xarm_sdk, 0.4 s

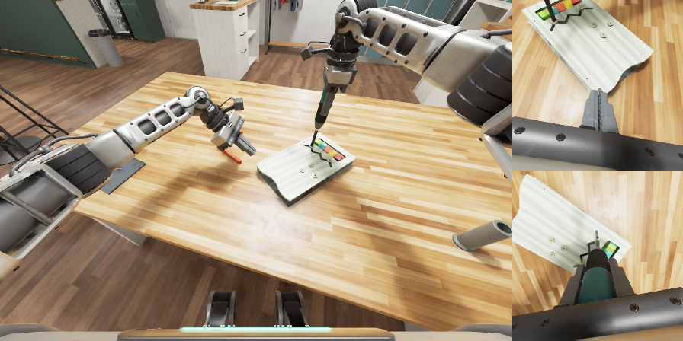R 600 -205 197, 0 0 -100, 99 -17 0, 34. L 523 17 91, -12 -67 -73, -95 29 -11, 2. Base. Head 0 50. Camera 116 0 477, 64 0 -76, 0 -100 0
right.set_servo_cartesian([600.2, -205.1, 196.7, 179.8, -0.3, 80.1])
right.set_gripper_position(263)
left.set_servo_cartesian([523.1, 16.5, 91.3, -171.5, -42.3, -112.8])
left.set_gripper_position(14)
base.move(0.0, 0.0, 0.0)
head.move(0.0, 50.0)

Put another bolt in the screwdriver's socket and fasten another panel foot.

right.set_servo_cartesian([600.1, -205.4, 190.4, 180.1, -0.2, 80.1])
right.set_gripper_position(3)
left.set_servo_cartesian([538.5, -79.4, 95.1, -175.9, -50.9, -99.0])
left.set_gripper_position(0)
base.move(0.0, -0.1, 0.0)
head.move(0.1, 49.9)
